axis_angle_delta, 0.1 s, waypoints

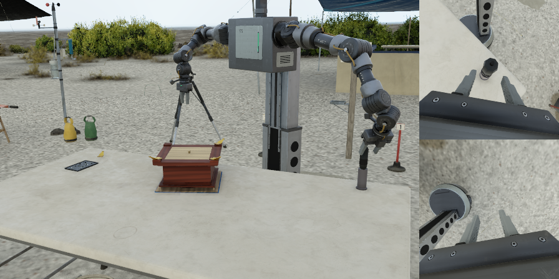R 180 -580 238, 0 0 -100, 9 -100 0, 43. L 54 696 179, -24 -52 -82, -91 41 0, 56. Base. Camera 1571 1728 698, -55 -80 -26, -82 57 -2

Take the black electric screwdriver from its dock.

right position: 0.0 -0.1 -0.1; rotation: 0.21 -0.14 -0.97 0.8
left position: -0.3 -0.4 -1.0; rotation: 0.15 -0.71 -0.68 0.6
base: -0.1 0.0 0.0
